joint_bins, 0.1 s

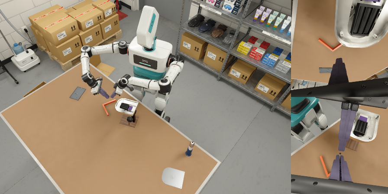R joints 83 63 -84 100 -65 82 106, 417 -226 206, -16 47 -87, 95 32 -1, 2. L joints 100 3 -100 97 -95 51 27, 405 -185 219, 16 -49 -86, 95 32 0, 0. Torso joints 382. Base. Camera 1301 498 1615, -56 -24 -79, -39 92 0

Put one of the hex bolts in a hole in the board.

128 128 128 128 128 128 128 0 128 127 128 127 128 128 128 0 128 128 128 128
